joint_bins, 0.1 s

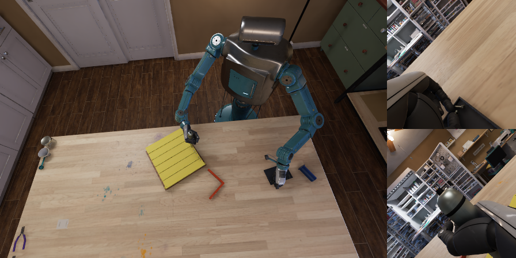R joints 59 11 -38 58 115 -40 10, 648 37 199, -20 98 -2, 98 20 -2, 0, tips 35 64 103, 20 37 68, 5 37 68. L joints 21 54 -13 94 22 -66 55, 524 510 1, 5 4 -100, -79 -61 -6, 0, tips 18 -37 105, 19 -56 106, 7 -43 72. Torso joints 237. Base. Camera 955 301 1157, -32 -32 -89, -62 78 -6

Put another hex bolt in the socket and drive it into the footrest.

128 128 128 128 128 128 128 0 128 128 128 127 128 128 128 128 128 128 128 128 128 128 128 128 0 128 127 128 128 129 128 128 128 127 128 128 128 128
